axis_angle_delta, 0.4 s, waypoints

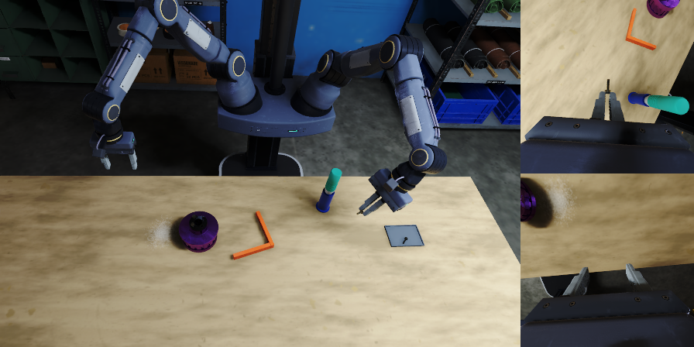R 435 -517 152, 0 0 -100, 0 -100 0, 68. L 616 202 179, 7 -44 -89, -88 -45 15, 7. Base. Camera 1146 -197 987, -63 10 -77, 5 100 8

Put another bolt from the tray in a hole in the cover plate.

right rotation: 0.72 -0.69 0.06 0.1
left position: -0.1 -8.6 0.5; rotation: -0.40 0.45 0.80 34.8; gripper: 0.0
base: 0.0 0.0 0.0
